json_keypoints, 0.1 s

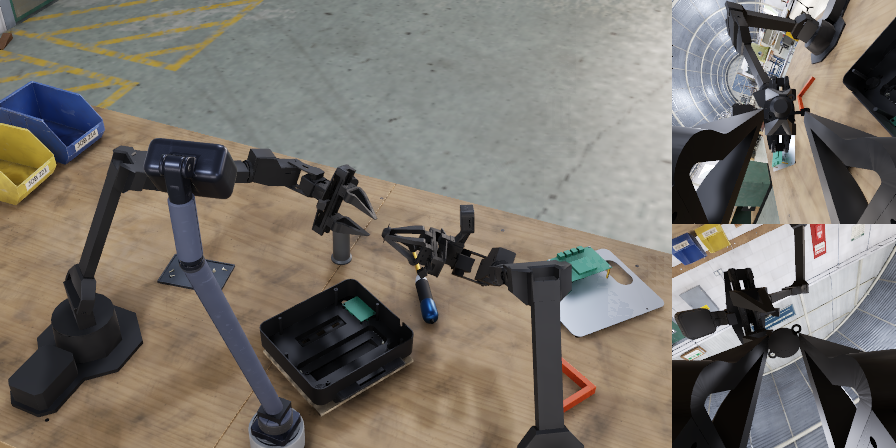R 381 -63 224, -24 91 35, -90 -34 27, 27. L 386 -12 231, -22 -96 -19, -32 26 -91, 37. Camera -810 -521 1282, 70 34 -63, 42 -91 -2
{"right": {"points": [410.0, -171.7, 182.3, 401.9, -54.9, 217.6, 359.6, -71.1, 230.3]}, "left": {"points": [412.5, 102.6, 254.6, 376.6, -4.6, 205.5, 394.7, -19.4, 257.4]}}

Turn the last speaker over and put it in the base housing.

{"right": {"points": [409.9, -171.8, 182.5, 400.6, -55.4, 217.9, 360.7, -70.7, 229.9]}, "left": {"points": [412.8, 101.2, 254.0, 376.8, -6.1, 204.9, 394.9, -20.8, 256.8]}}
